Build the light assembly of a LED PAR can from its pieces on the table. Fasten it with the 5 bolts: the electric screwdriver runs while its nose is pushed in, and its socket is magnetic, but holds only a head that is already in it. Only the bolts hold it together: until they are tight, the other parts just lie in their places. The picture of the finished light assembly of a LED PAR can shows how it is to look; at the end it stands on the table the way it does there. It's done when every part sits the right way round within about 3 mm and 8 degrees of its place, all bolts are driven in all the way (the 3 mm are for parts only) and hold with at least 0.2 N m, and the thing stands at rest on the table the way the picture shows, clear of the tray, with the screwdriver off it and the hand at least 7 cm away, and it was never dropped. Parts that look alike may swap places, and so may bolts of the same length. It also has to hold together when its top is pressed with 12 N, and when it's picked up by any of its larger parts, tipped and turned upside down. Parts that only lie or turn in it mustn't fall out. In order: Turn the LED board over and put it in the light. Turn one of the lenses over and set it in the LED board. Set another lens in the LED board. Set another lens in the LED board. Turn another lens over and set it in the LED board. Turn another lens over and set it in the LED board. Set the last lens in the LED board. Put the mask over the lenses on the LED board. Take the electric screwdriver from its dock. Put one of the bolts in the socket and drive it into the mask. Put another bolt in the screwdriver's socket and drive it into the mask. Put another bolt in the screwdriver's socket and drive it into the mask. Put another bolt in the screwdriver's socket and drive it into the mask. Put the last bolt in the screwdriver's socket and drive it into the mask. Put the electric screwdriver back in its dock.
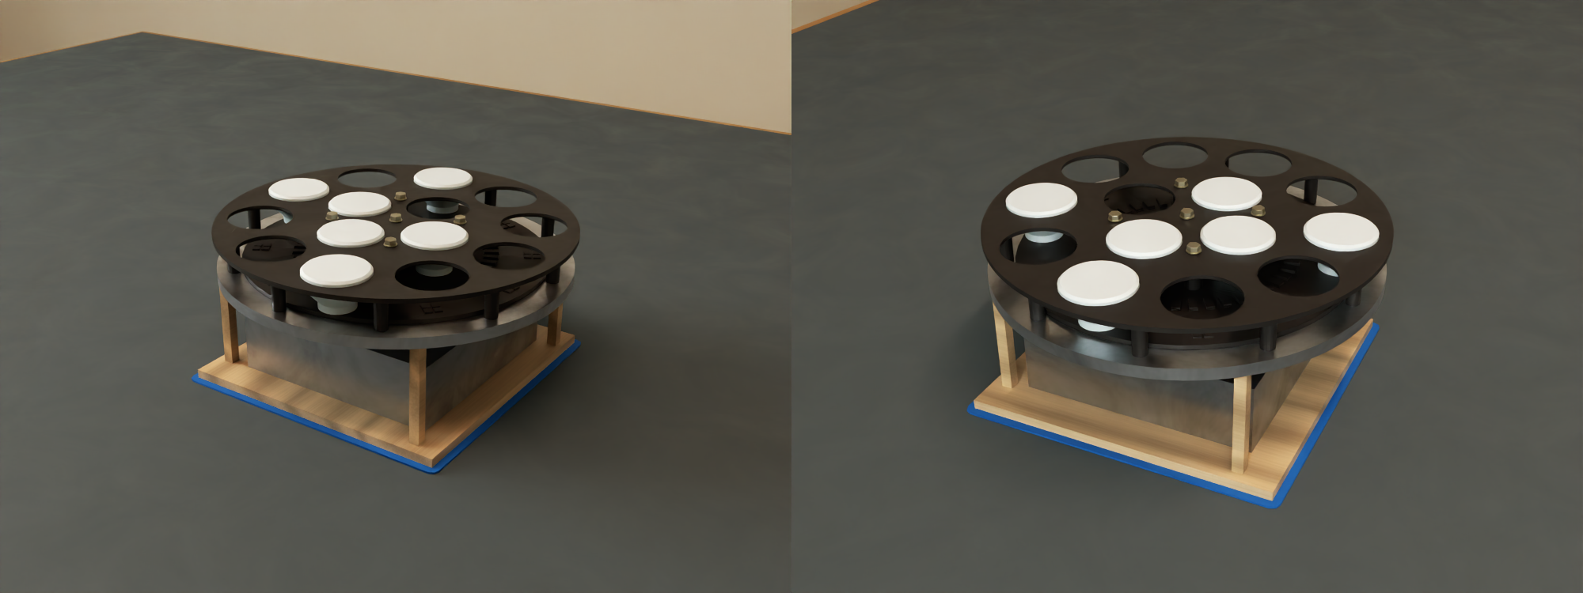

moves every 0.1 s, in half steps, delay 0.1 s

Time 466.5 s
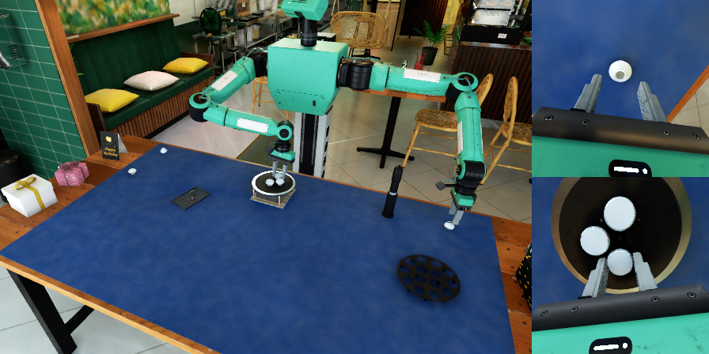C533 R512711570490599487413497549035e429638596 L681720509500600500522500597052e694615588

R502500504500480500500
R502500504500488500500
hold
hold
hold
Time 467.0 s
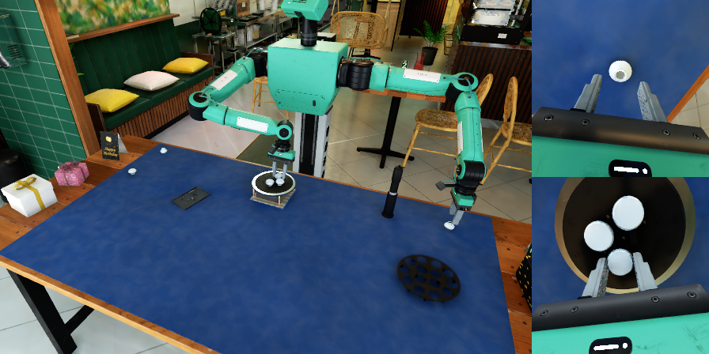C533 R512711570490599486408496538035e428637595 L681720509500600500522500597052e694615588

hold
hold
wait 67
R500500503500500497514
R500500503500500497506
hold
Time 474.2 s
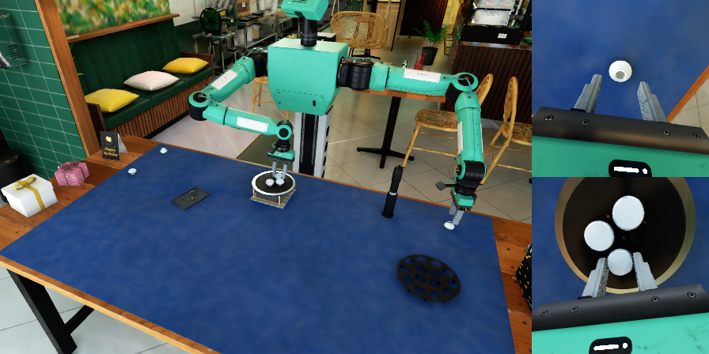C533 R512711570491599486407497538041e428637596 L681720509500600500522500597052e694615588

hold
hold
hold
hold
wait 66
R500498503500500500460
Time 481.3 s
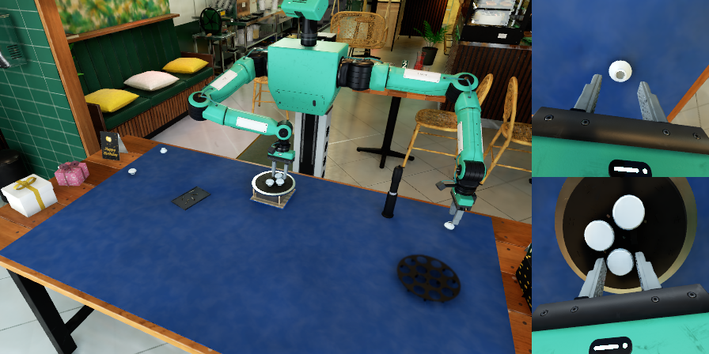C533 R512711570492599486408497538041e428637596 L681720509500600500522500597052e694615588

R500498503500500500460
R499498502500500500464
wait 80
R500498503497500500500
R500498503494500498500
R499498504491500498500
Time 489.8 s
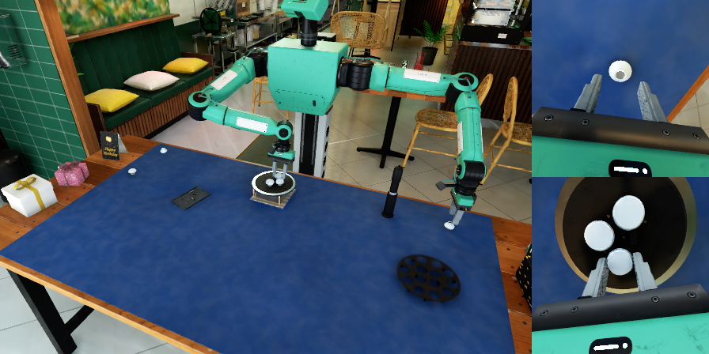C533 R513711570491598485407498538035e428637596 L681720509500600500522500597052e694615588

R498498503493500499500
R499500504496500499500
R499502502
Re502496497
hold
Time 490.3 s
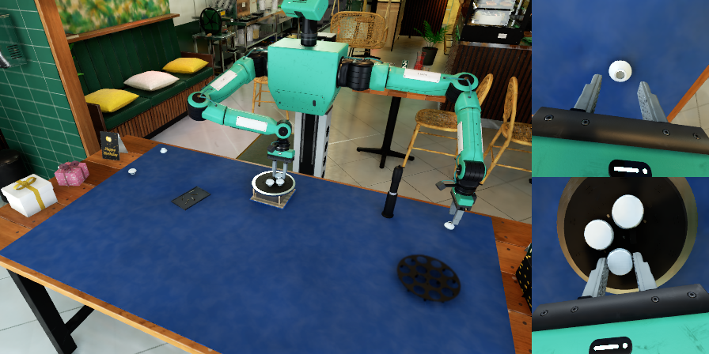C533 R512711570493598481408501538035e427637596 L681720509500600500522500597052e694615588

hold
hold
hold
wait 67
R500502503500496500500
R500502503500492500500
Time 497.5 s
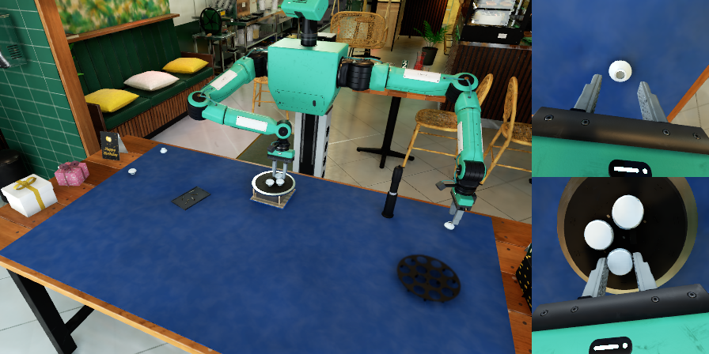C533 R512711570493598481407500537035e427637596 L681720509500600500522500597052e694615588

R499502502500486500500
R498500503500478500500
R498500503500474500500
R499500502500472500500
R499500502500476500500
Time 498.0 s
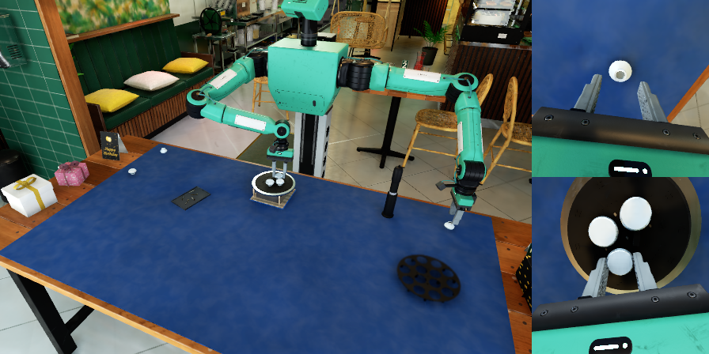C533 R512711570496598480402500519035e426634597 L681720509500600500522500597052e694615588

R499500502500482500500
R499500502500490500500
hold
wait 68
R499500502500502500500
R499500502500506500500
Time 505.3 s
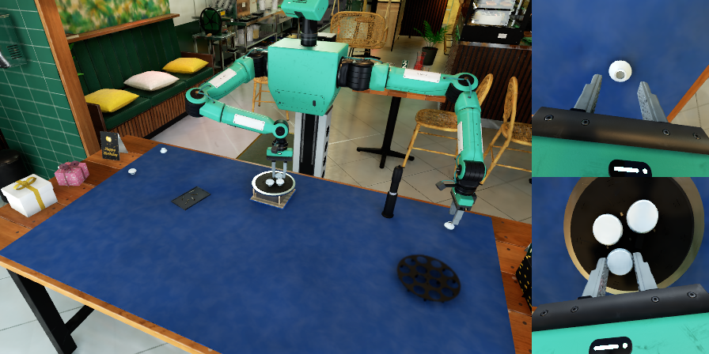C533 R512711570498598480401500510035e425633597 L681720509500600500522500597052e694615588

R499500502500510500500
R499500502500518500500e507504495
R500500500500526500500
R500500500500528500500
R500500500498526499500
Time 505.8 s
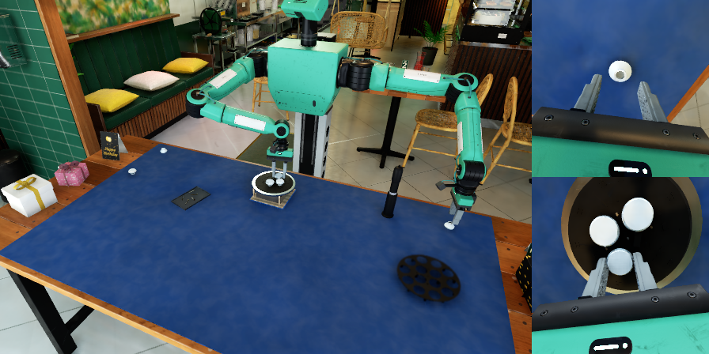C533 R512711570495598480403500525035e426635596 L681720509500600500522500597052e694616588

R499500502498520499500
R499500502500514500500
hold
hold
hold
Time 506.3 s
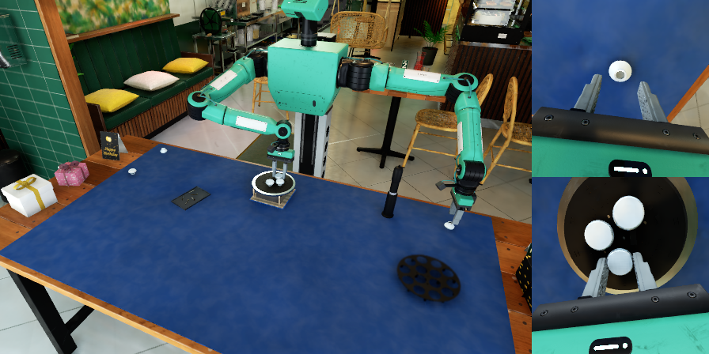C533 R512711570493598481407500537035e427637596 L681720509500600500522500597052e694616588

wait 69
R502500501500502500500
R502500501500506500500
R502500501498512499500
R499500502498518499500
R499502502500524500500
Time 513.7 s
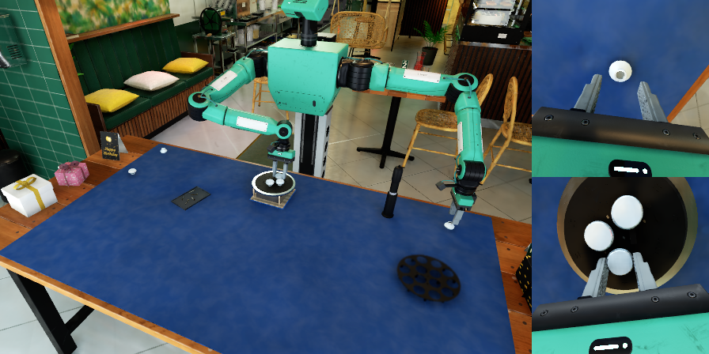C533 R513711570491598481410501544035e428638596 L681720509500600500522500597052e694616588

R499502502500528500500
R500502503500526500500e512508494
R500502503500520500500
R500502503500512500500
hold
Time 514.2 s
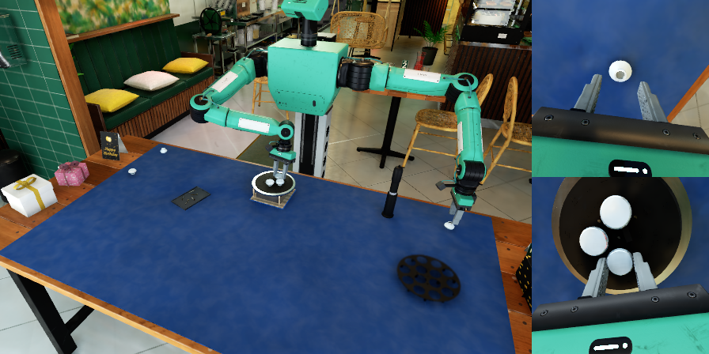C533 R513711570487598483420500560035e429640596 L681720509500600500522500597052e694616588

hold
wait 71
R500502503500498500500
R500502503500494500500
R500502503500486500500
R499502502500478500500
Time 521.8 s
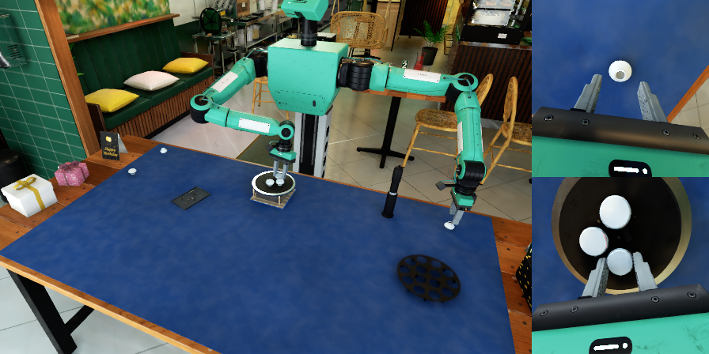C533 R513711570488598483419500559035e429639595 L681720509500600500522500597052e694616588

R498502503498474499500
R498502503498472499500
R498502503500476500500
R499500502500484500500
R499500502500490500500
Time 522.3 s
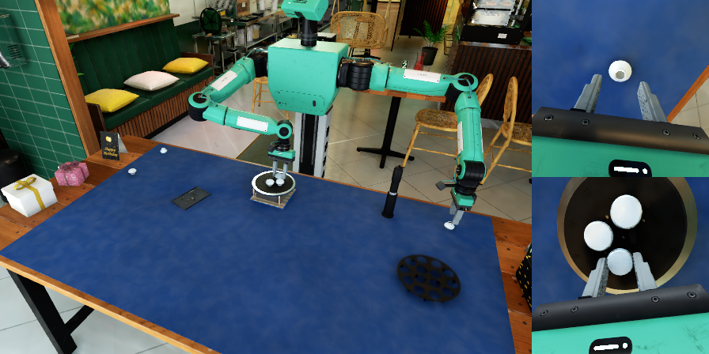C533 R513711570492598481408500540035e427637596 L681720509500600500522500597052e694616588

hold
hold
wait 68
R498500503500498500500
R498500503500494500500
R498500503500486500500
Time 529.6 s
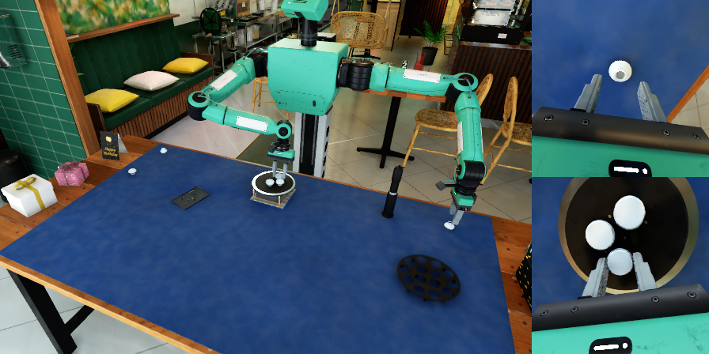C533 R513711570493598480407500537035e427637596 L681720509500600500522500597052e694616588

R498502503500478500500
R498502503500474500500
R498502503500472500500e496482499
R498500503500476500500
R499502502500482500500
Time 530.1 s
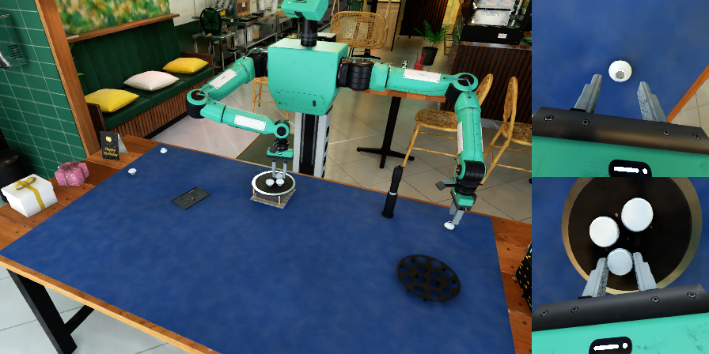C533 R512711570497598479401500517035e425633597 L681720509500600500522500597052e694615588

R499502502500490500500
hold
hold
hold
hold
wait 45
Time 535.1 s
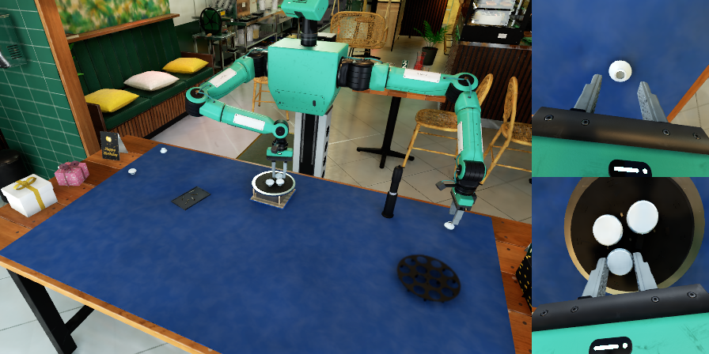C533 R512711570498598479401500511035e425633597 L681720509500600500522500597052e694615588

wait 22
R498500503500500500514
R498500503500500500506
R499500502
hold
hold
